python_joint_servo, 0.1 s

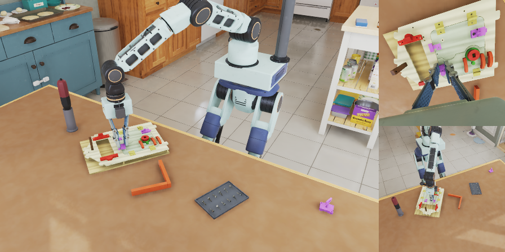R joints 5 62 -25 67 27 55 89, 626 -204 51, 0 0 -100, -84 54 0, 17. Torso joints 346. Base. Camera 1342 561 773, -71 -46 -54, -54 84 0
arm.servo_j([0.094, 1.083, -0.437, 1.177, 0.465, 0.968, 1.557])
arm.gripper.move(0.017)
torso.move(0.346)
base.move(0.000, 0.000, 0.000)

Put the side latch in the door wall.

arm.servo_j([0.089, 1.084, -0.438, 1.187, 0.466, 0.952, 1.556])
arm.gripper.move(0.013)
